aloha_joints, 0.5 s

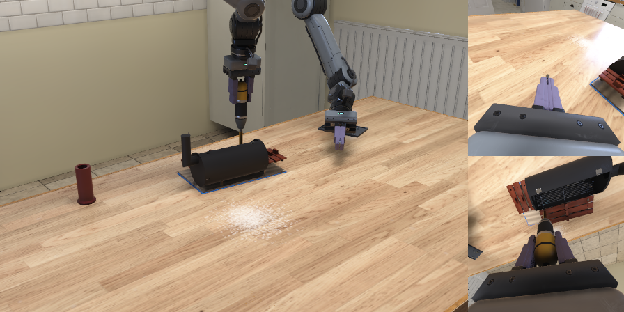R joints 68 45 -115 112 -59 -22 -13, 284 -211 211, -12 3 -99, -24 -97 0, 36. L joints 11 -5 7 32 -44 2 139, 470 14 66, 59 -68 -43, -76 -65 0, 2. Torso joints 664. Base. Camera 1437 -1178 647, -72 59 -38, 64 77 -1
[0.191, -0.091, 0.120, 0.556, -0.764, 0.036, 2.430, 0.02, 1.183, 0.780, -1.999, 1.962, -1.028, -0.388, -0.224, 0.38, 0.664, 0.000, 0.000, 0.000]

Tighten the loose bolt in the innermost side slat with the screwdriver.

[0.188, -0.092, 0.121, 0.563, -0.764, 0.032, 2.431, 0.00, 1.180, 0.781, -2.000, 1.958, -1.021, -0.389, -0.230, 0.00, 0.664, 0.000, 0.000, 0.000]
